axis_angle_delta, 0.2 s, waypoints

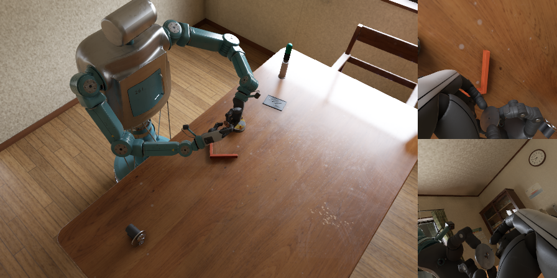R 530 134 930, 0 100 0, 87 0 50, 28, tips 16 17 107, 16 77 108, 6 44 74. L 529 123 931, 0 -100 0, -13 0 99, 17, tips 17 -24 107, 17 -68 108, 6 -45 65. Base. Camera 1081 -639 2031, -40 47 -79, 75 66 1

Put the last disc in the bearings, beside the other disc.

right position: 0.0 0.0 0.0; thumb: 0.0 0.0 0.0; index: 0.0 0.0 0.0; middle: 0.0 0.0 0.0
left position: 0.0 0.0 0.0; gripper: 0.2; thumb: 0.0 -0.2 0.0; index: 0.0 0.4 -0.1; middle: 0.0 0.0 0.0
